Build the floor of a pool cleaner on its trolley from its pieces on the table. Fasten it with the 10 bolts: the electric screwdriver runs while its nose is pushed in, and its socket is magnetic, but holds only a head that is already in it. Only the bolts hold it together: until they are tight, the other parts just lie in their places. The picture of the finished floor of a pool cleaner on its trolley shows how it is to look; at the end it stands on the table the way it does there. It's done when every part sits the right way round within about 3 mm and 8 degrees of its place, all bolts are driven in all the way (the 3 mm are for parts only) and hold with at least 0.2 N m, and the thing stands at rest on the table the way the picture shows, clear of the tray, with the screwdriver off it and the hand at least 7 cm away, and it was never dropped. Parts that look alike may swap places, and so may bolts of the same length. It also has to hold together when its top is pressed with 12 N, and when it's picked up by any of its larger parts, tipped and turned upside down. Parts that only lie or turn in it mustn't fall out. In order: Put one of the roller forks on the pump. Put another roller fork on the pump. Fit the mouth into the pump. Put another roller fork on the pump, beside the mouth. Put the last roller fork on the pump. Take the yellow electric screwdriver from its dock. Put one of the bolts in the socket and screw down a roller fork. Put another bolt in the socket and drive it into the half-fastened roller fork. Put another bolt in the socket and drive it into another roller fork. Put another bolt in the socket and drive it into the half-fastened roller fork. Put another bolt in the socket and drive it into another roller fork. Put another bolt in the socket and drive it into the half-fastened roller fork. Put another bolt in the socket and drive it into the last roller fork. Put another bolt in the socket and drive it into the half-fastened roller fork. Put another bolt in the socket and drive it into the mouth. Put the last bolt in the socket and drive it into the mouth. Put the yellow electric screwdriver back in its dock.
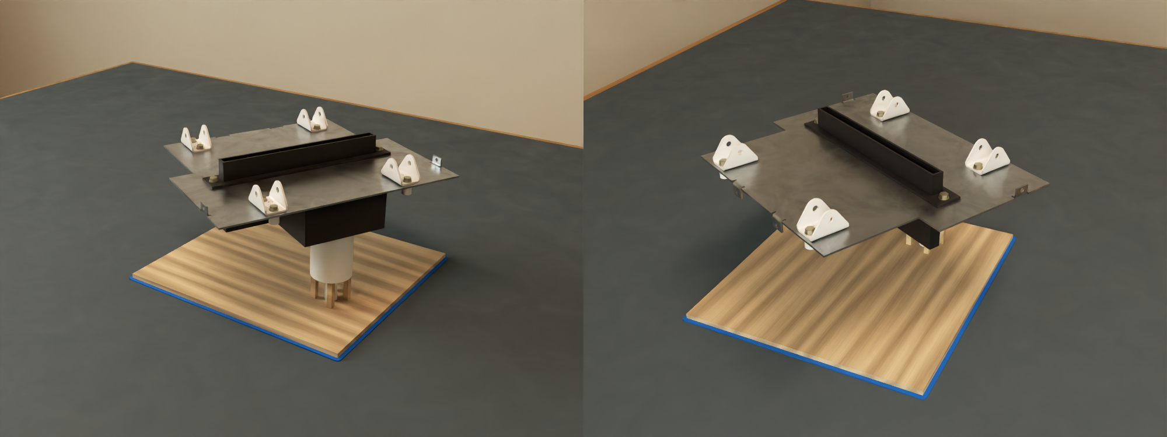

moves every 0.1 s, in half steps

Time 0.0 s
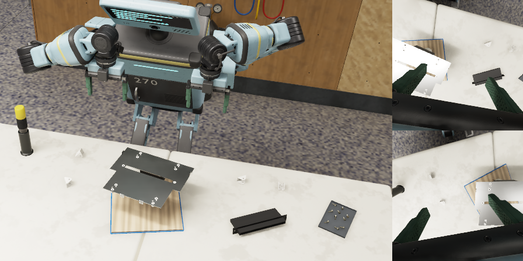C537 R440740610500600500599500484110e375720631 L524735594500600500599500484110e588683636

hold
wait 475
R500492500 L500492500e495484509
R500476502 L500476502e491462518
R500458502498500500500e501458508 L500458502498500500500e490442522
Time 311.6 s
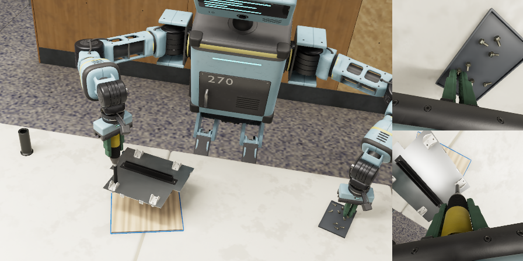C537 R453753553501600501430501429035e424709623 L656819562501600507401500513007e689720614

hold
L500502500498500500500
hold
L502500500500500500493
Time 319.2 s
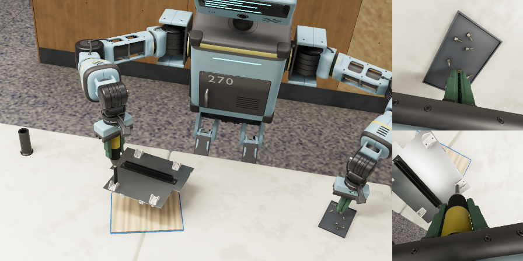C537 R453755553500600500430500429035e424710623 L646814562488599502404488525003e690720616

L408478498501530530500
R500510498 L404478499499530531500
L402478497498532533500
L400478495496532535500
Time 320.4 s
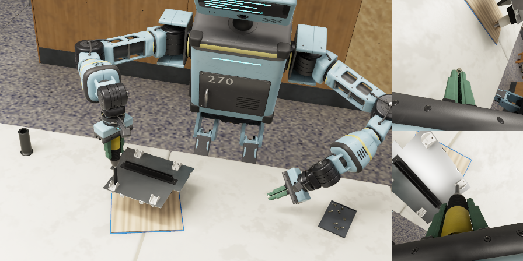C537 R453756553500600501430501429035e424710623 L582800560428568514467449579003e675731597

L399472493480520538500
R498510498 L399472493478518538500e459546477
L404472495478516536500
R500510498 L406472498478516536500
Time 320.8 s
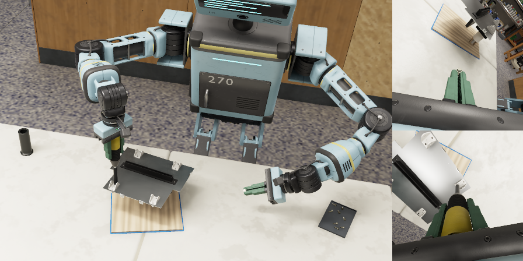C537 R453756553500600500430501429035e424711624 L558793559413546517496459591003e666741592

L406472496476514537500
L408474494476510537500
L416478495478508534500
L430484496481506530500
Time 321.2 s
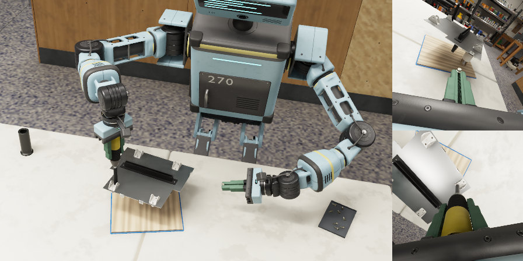C537 R453756553500600501430500429035e424711623 L539787558405524518512476596003e654754590

L453488498485504521500
L473492499492502512500
L487496498
hold
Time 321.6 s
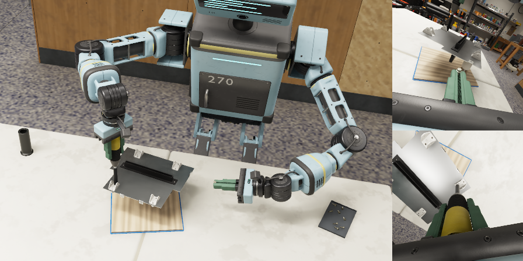C537 R453756553500600500430500429035e424711623 L533786558403518518515482597003e648760591

hold
hold
hold
hold
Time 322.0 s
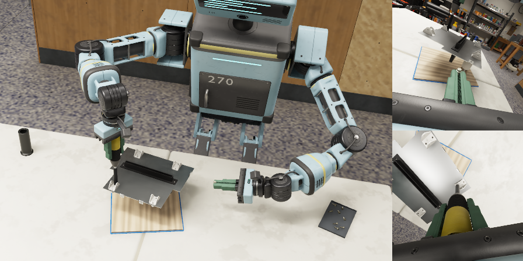C537 R453756553500600500430500428035e424711623 L534786558403518518515482597003e648760591

hold
hold
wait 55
R500504498
R500498498
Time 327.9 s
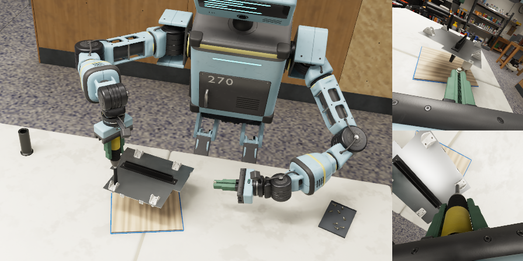C537 R453756553500600501430500429035e424711623 L534786558403518518515482597003e648760591

R500492498
R502482500
R510464500
R526452499
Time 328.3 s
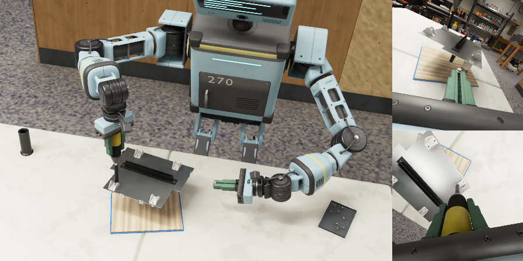C537 R454751553501600500430500429035e424709623 L533786557403518518515482597003e648760591

R543454503
R563458501
R580464502
R592472504
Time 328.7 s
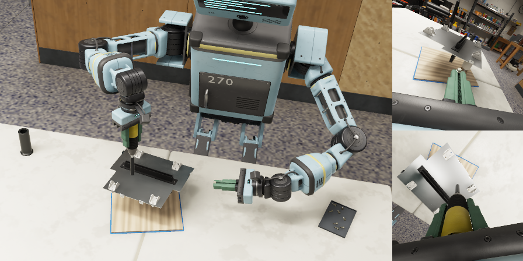C537 R469743553500600500430500429035e429705618 L533786557403518518515482597003e648760591

R596480505
R598490505
R600496505
R603498506e550488461
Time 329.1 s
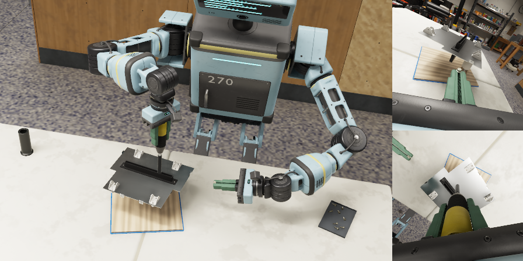C537 R491741554500600500430500429035e438704610 L533786557403518518515482597003e648760591

R601498509
R599498507
R596500505
R594504506
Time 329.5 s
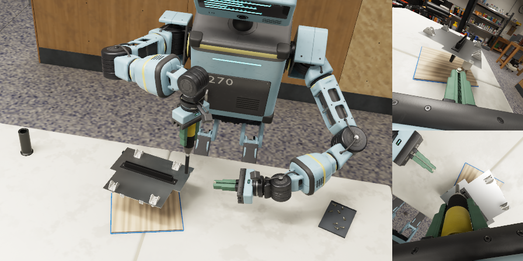C537 R512741556500600500430500429035e450702602 L534786557403518518515482597003e648760591

R592510506
R587514507
R576518505
R559516502
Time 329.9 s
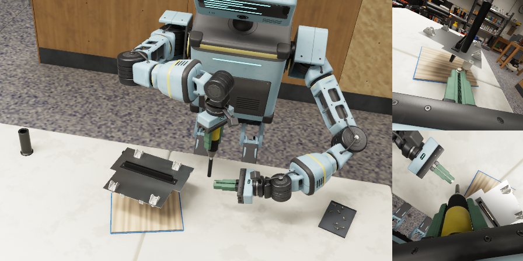C537 R530745557500600500430500429035e463702596 L534786557403518518515482597003e648760591

R539510501
R519502503
R506500501
hold
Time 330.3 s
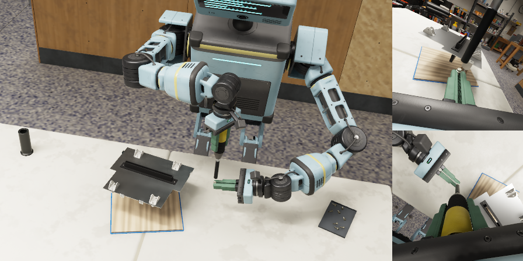C537 R534746557500600500430500429035e468703594 L534786557403518518515482597003e648760591

R500498500
hold
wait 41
R500502502
R498508502
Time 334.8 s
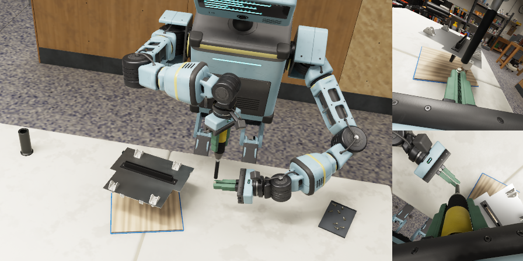C537 R534746557500600500430500429035e467703594 L534786557403518518515482597003e648760591

R498514502
R498514500
R498512500
R500508502
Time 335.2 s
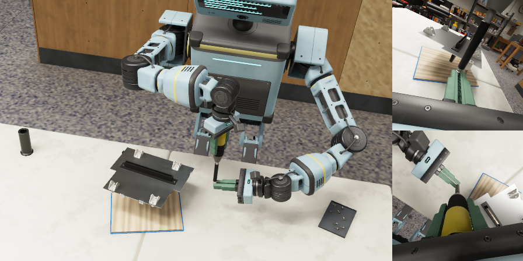C537 R534749557500600500430500429035e467705594 L534786557403518518515482597003e648760591

R500506502
R500504502
R500504500
R500502498 L500498500
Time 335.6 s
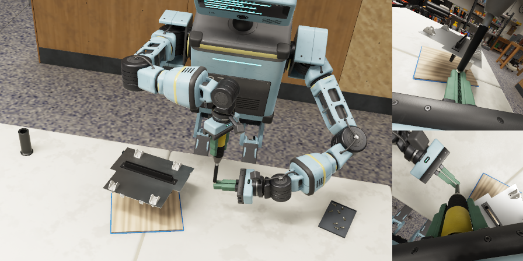C537 R534750557500600500430500429035e467705594 L534786558403518518515482597003e648760591

R499502496502500500500
R499500496
R499502496500484500500e500494500 L500496500498500502500
R500502498498456500500 L500496500494500503500e502496498
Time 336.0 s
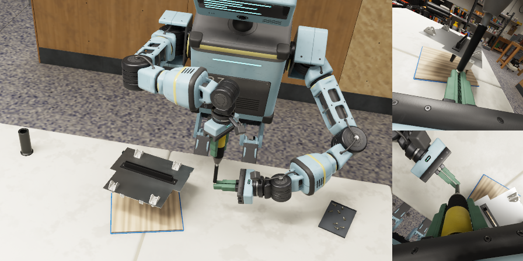C537 R534751557501600501437501422035e467705594 L534787557403518518515483597003e649760591

R500502498498438500500 L500496500492500501500
R500500498498434500500 L500494500492502501500
R500504498500434500500 L500500502492502501500
R500502498498434500500 L500500500492500501500
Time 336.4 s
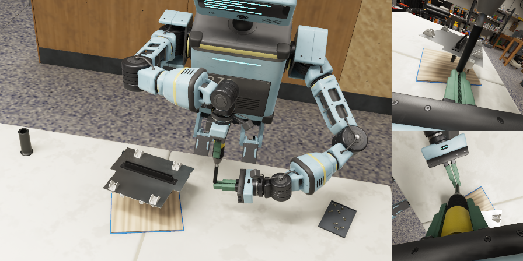C537 R534751556501600501482501402035e467706594 L534786557403519517515489598003e649759590

R500500498498436500500 L500498500492500501500
R500500498498436500500 L500498500492500501500
R500500498498438500500 L500498498492500501500
R500502498498440500500 L500498498492500501500
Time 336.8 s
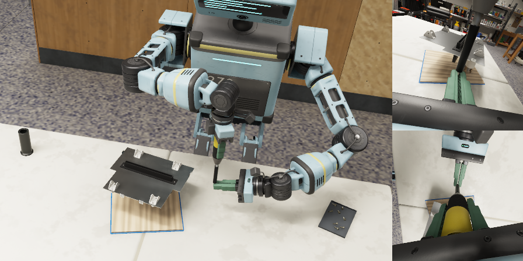C537 R534751556500600501529501404035e467707594 L534786557403520516515495599003e649759591

R500502500498454500500 L500498500494500501500
R500502500498478500500 L502498500494500501500
L502496500494502501500
R500502500
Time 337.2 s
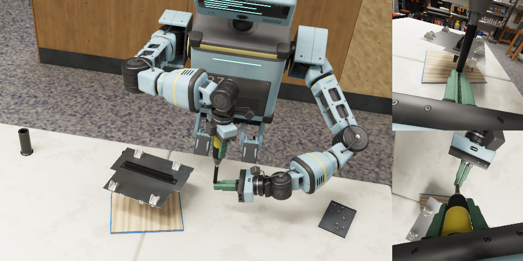C537 R534751556501600501543500410035e467707594 L534786557403521515516500599003e649759591

hold
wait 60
L500498502500500500514
L500498502500500500507
L500498500500500502500
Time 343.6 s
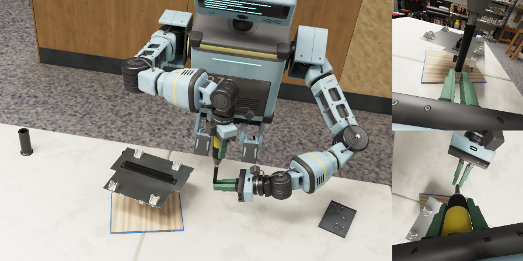C537 R534751556500600500543500410035e467707594 L534786557403521515516500599009e649759590

hold
hold
R500498502
R498492502
